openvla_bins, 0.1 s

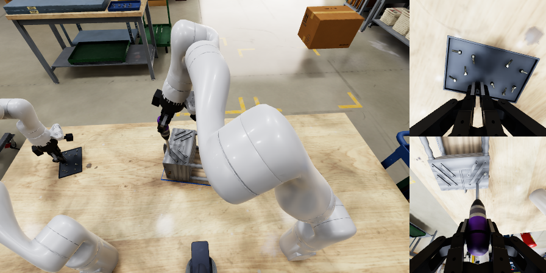R -135 -43 684, -37 53 76, -19 76 -62, 33. L -655 102 942, 0 64 77, 57 64 -52, 6. Camera 821, 0 -63 -77

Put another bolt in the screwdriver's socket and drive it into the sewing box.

128 129 129 128 128 128 65 128 128 128 128 128 128 17
